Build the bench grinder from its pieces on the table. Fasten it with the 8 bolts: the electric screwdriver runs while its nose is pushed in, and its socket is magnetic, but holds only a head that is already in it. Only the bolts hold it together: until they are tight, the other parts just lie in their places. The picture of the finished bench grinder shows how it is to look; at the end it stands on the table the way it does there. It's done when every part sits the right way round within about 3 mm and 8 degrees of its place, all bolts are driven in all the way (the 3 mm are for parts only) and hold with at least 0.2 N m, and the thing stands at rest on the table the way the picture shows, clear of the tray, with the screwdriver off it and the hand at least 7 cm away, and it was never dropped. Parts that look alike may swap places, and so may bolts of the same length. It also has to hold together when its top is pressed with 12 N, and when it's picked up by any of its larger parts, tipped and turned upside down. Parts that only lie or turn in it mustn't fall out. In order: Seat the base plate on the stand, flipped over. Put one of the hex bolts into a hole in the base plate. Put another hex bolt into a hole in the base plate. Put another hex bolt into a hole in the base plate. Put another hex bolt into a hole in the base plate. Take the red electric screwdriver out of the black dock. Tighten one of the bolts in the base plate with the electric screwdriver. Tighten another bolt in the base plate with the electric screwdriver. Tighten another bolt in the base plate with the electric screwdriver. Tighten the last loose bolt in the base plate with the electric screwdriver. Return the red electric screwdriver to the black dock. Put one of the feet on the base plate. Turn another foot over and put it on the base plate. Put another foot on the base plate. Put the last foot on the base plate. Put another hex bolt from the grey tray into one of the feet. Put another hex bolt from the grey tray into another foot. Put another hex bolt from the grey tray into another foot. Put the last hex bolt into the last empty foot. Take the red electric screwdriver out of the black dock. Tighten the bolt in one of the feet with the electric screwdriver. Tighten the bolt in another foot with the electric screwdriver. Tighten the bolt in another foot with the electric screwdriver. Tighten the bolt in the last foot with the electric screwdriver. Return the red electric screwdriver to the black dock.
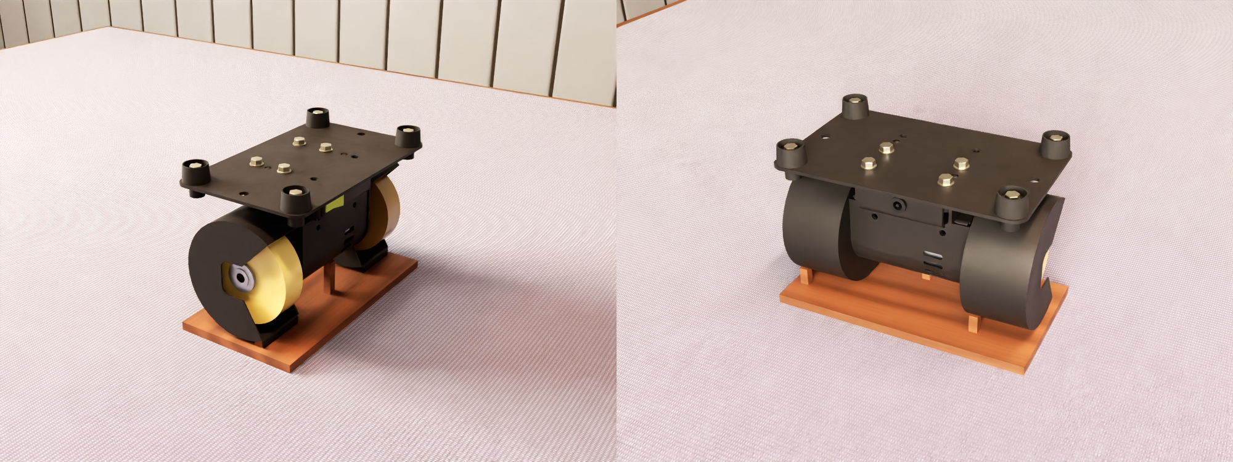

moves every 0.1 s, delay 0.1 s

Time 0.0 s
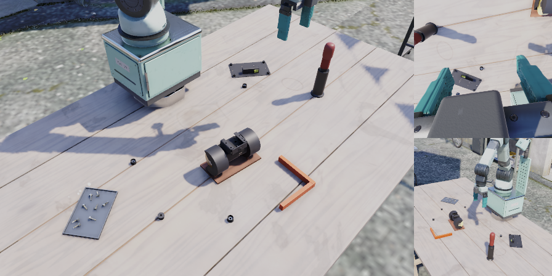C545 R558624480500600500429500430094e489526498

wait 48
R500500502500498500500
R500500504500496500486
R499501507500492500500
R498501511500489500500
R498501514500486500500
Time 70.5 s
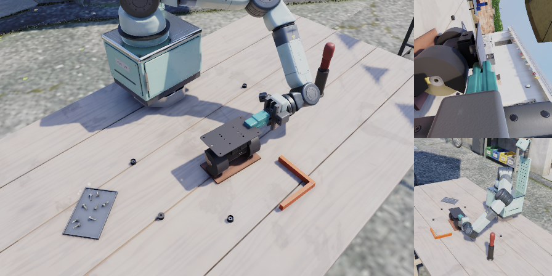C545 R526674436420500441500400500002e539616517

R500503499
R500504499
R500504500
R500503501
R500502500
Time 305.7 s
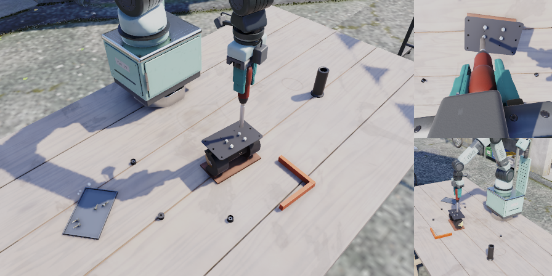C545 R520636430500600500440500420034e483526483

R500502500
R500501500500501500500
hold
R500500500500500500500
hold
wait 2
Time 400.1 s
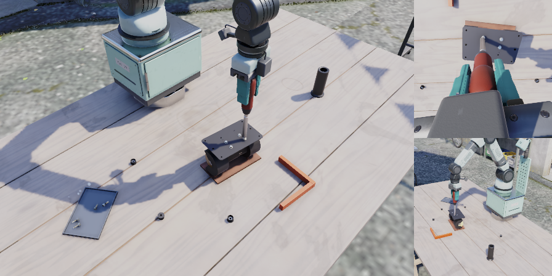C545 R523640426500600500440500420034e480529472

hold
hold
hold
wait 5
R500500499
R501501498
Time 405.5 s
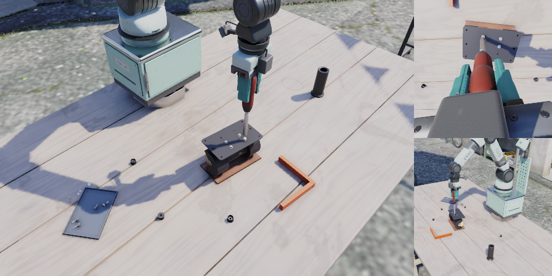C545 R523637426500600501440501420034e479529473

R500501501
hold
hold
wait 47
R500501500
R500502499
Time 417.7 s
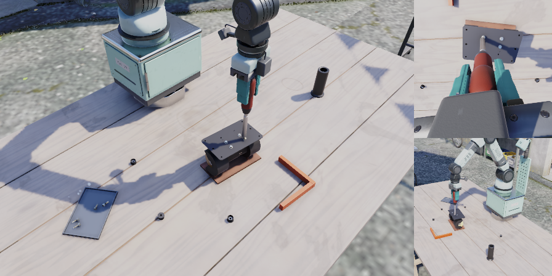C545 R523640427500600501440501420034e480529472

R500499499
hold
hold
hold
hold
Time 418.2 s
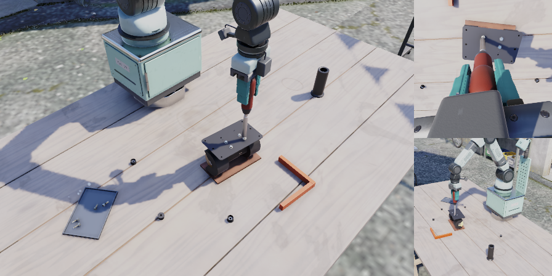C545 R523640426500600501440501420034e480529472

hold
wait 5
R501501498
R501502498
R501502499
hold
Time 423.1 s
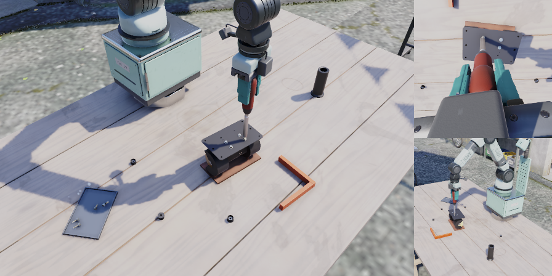C545 R523638426500600501440501420034e479529473

R500496500
R500500501
hold
hold
hold
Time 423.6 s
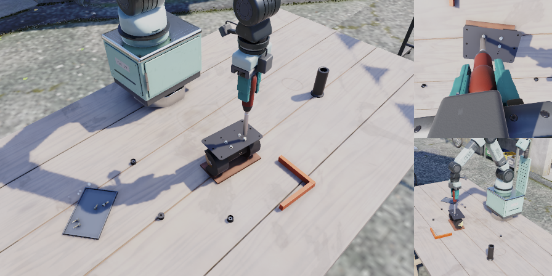C545 R523638426500600500440501420034e479529473

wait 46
R499500500
R499502499
R500503499
R500502499
R500501500
hold
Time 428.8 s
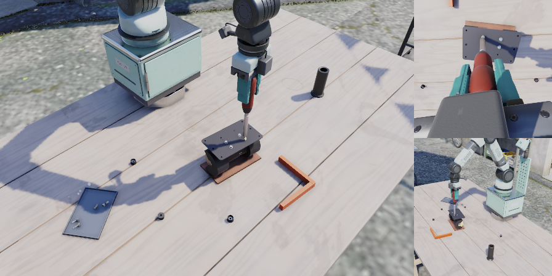C545 R523639426500600500440501420034e479529472

hold
hold
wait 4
R500501499
R500502499
R500502500
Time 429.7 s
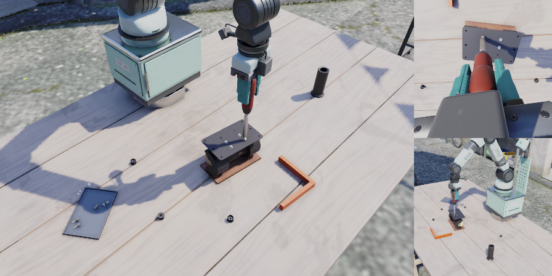C545 R523640426500600501440501420034e480529472

hold
R500501500
R500501500
R500502500
hold
hold
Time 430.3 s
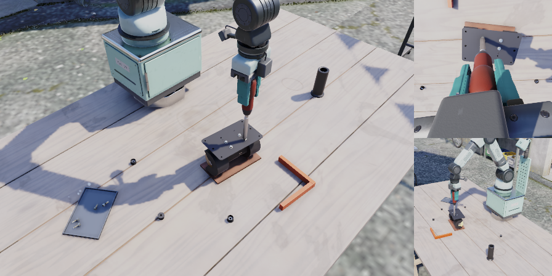C545 R523640426500600500440500420034e480530472

R500502501
R500503501
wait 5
R499503501
hold
hold
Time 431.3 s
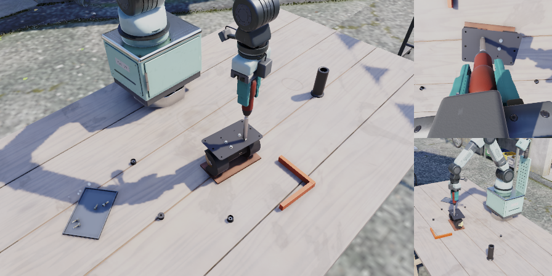C545 R523641426501600500440500420034e480530472

R500502501501500501500
R500503501
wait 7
R499503501
hold
hold
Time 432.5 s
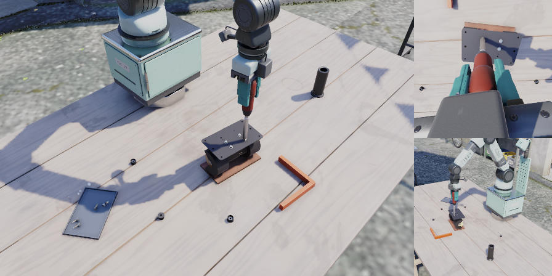C545 R523641426500600500440500420034e480530472

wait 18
R499502501
R499501502
R499500502
R499500502
hold
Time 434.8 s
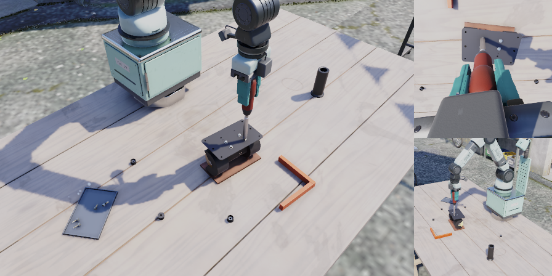C545 R523640426501600500440500420034e480529472

R499500502
hold
R499500501
R500499500
hold
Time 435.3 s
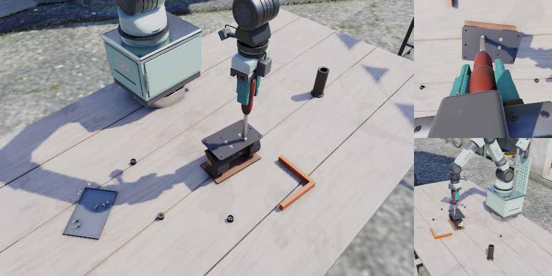C545 R523640426500600500440500420034e480529472

hold
hold
R500499500
hold
hold
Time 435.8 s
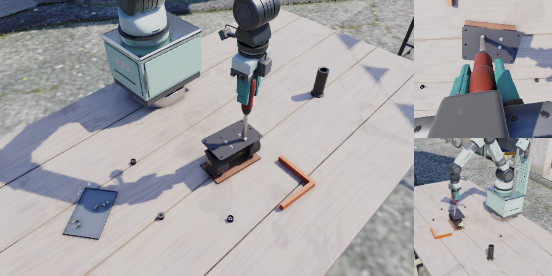C545 R523640426500600501440500420034e480529472

hold
hold
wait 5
R501500499
R501502498
R501502499
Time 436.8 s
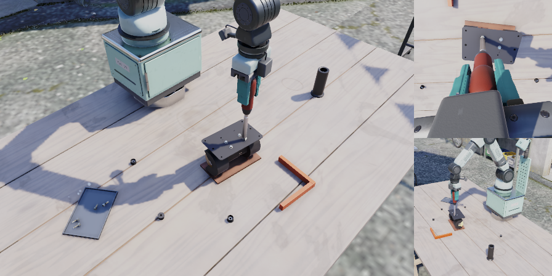C545 R523640426500600500440500420034e480530472

R500502500
hold
hold
R500503501
hold
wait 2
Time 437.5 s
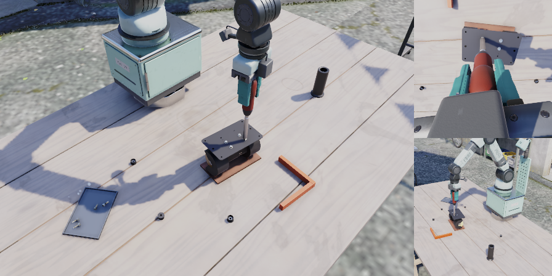C545 R523640426500600500440500420034e480530472

hold
hold
R499503501
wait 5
R500503500
hold
hold
hold
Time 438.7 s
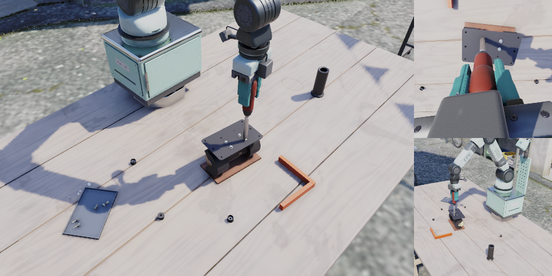C545 R523641426500600500440500420034e480530471

hold
R499503501
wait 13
R499502501
R499500501
R499497501
R499494501
R500492501
R500491501
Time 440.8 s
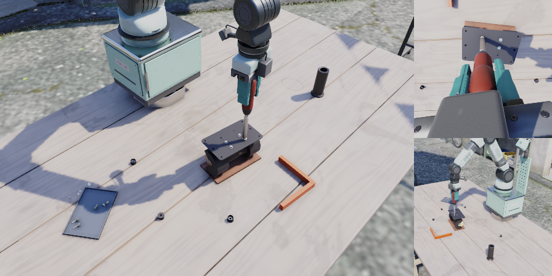C545 R523639426500600501440500420034e480529472

R500494501
R500498501
R500501501
hold
hold
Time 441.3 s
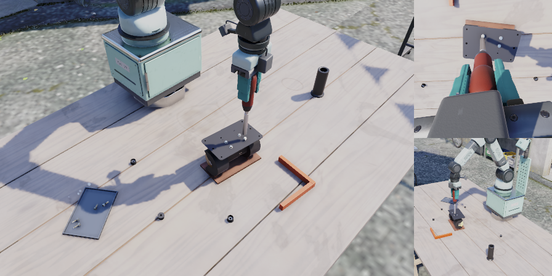C545 R523638426500600501440500420034e479529473

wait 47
R500500499499500500500
R500501499
R500502500
R500502500
hold
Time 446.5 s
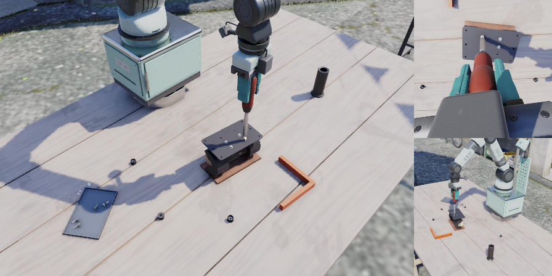C545 R523639426500600500440500420034e480529473

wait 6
R500500500
R501502500
hold
R501501500
R500501500
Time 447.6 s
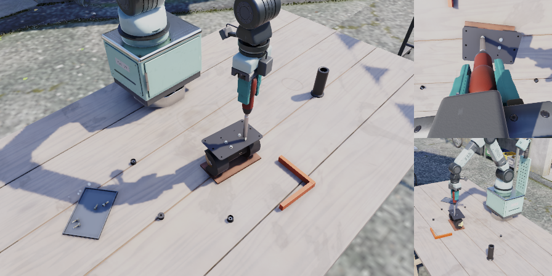C545 R523640426500600500439500420034e480529472

R500501500
R500501500
R500502500
R500502500
hold
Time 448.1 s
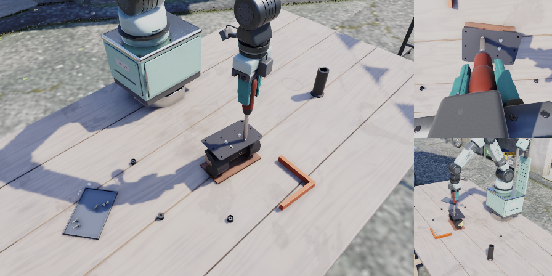C545 R523640426500600499440499420034e480529472

hold
R500503500
hold
R499502501
hold
hold
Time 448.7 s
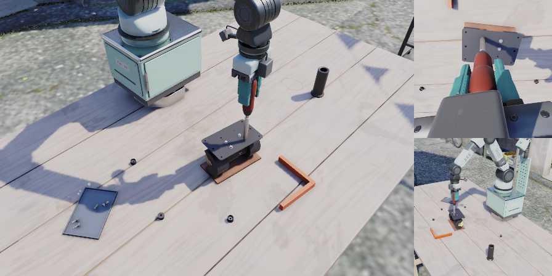C545 R523641426500600500440500420034e480530472

R500502500
hold
R500502500
hold
hold
hold
R500502500
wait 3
R501503500
hold
R500502500
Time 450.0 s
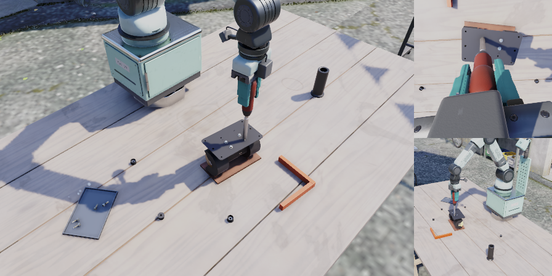C545 R523641426499600500439499420034e481530472

hold
hold
hold
hold
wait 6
R500503500
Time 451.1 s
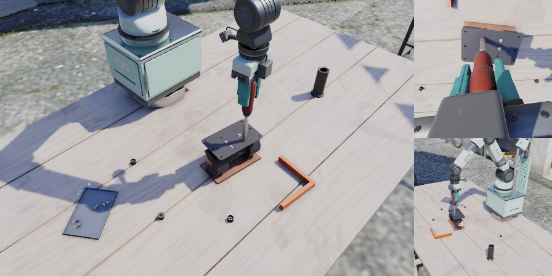C545 R523641426499600500440499420034e481530472

hold
R500502500
hold
hold
hold
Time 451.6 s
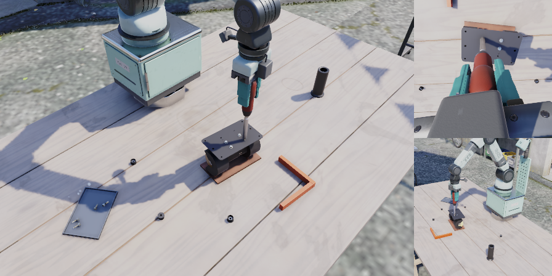C545 R523641426499600500440500420034e481530472

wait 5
R501501500
R501500499
R501499499
hold
R501499500
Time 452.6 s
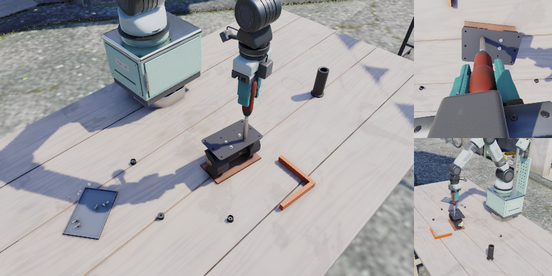C545 R523641426499600500439500420034e481530471

hold
hold
hold
R500498499
hold
hold
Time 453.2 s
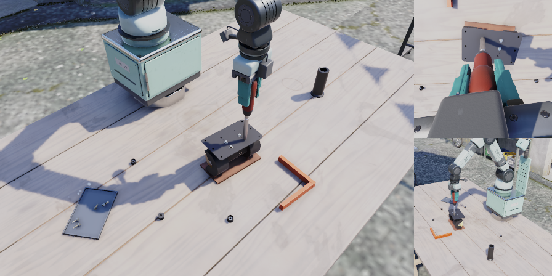C545 R523641426499600500440500420034e481530472

R501499500
hold
hold
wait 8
R500501500
R500502500
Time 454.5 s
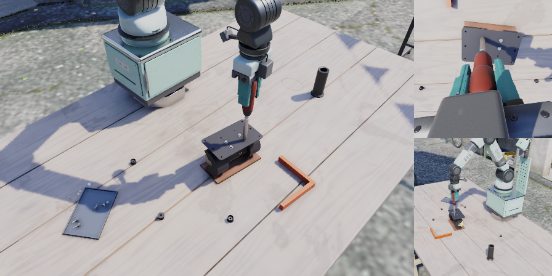C545 R523641426499600500440500420034e481530472

hold
R501503500
hold
hold
hold
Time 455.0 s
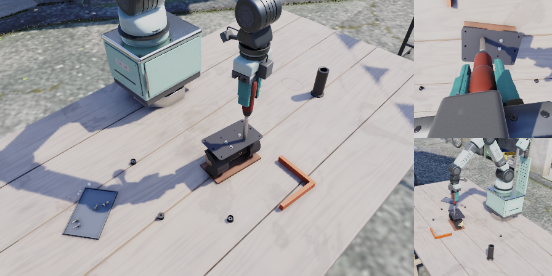C545 R523641426499600500439499420034e481530471

hold
R500503500
hold
hold
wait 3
R501503500
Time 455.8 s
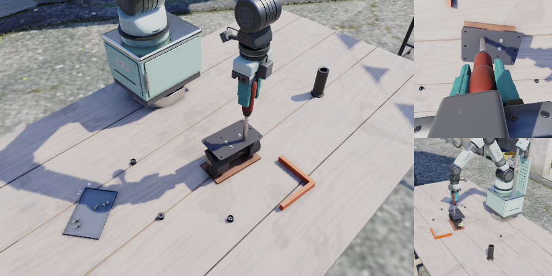C545 R523641426499600500440499420034e481530471

hold
hold
hold
hold
R500503499
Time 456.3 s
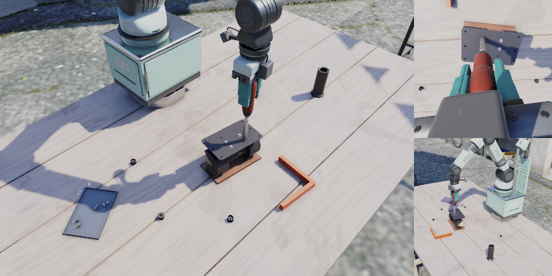C545 R523642426499600500440499420034e481530471

hold
hold
hold
hold
R501503500
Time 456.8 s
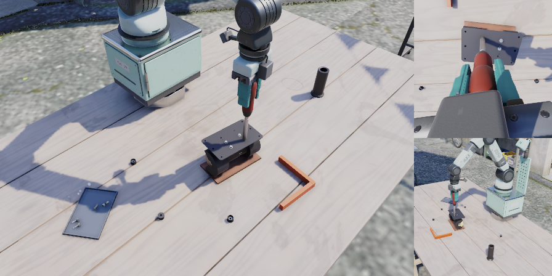C545 R523642426499600501440500420034e481530471

hold
hold
hold
hold
hold
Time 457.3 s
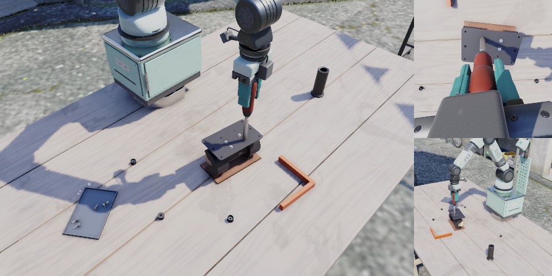C545 R523642426499600500440500420034e481530471

hold
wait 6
R500500500499500498500
R500498500498500497500
R500495500
R501491500
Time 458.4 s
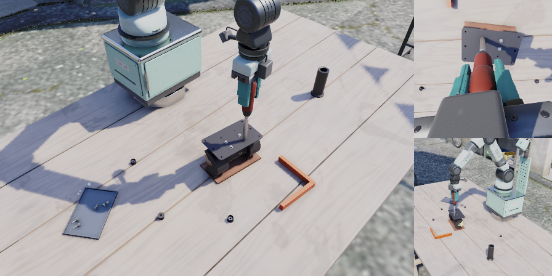C545 R523641426500600500439500420034e480530472

R501488500
R499490500
R499495500
R500499500
R500501500
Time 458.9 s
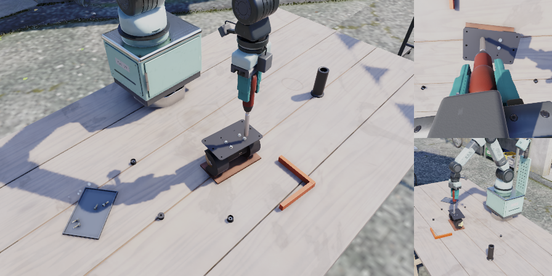C545 R523637426501600499439500420034e479528474

hold
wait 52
R500500500
R499501501501500501500
R499501501501500502500
R500501500501500501500
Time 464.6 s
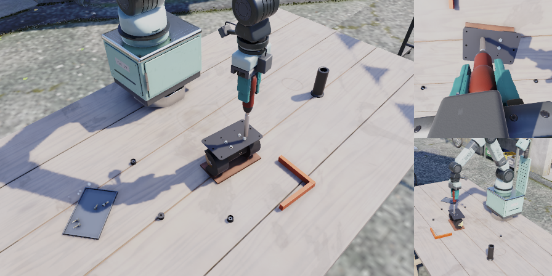C545 R523638426500600499439500420034e479529473

R500501500
hold
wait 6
R500500500
R500502499
R500503499
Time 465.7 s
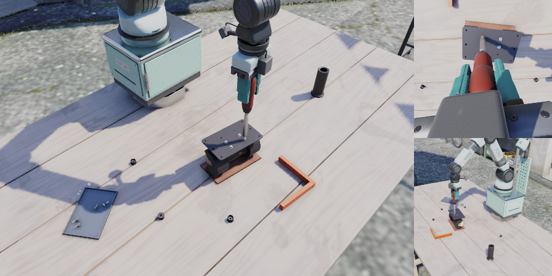C545 R523639426500600500439500420034e480529472

hold
R500501500
R500502500
hold
R500501500
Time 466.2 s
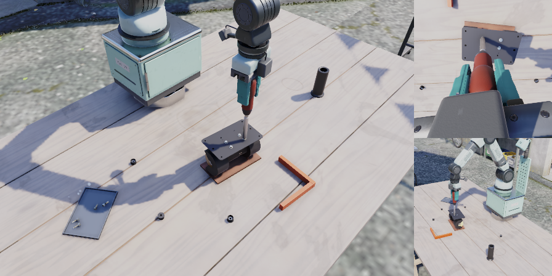C545 R523641426500600500439500420034e480530472

R500502500
hold
R500501500
R500501500
R500502500
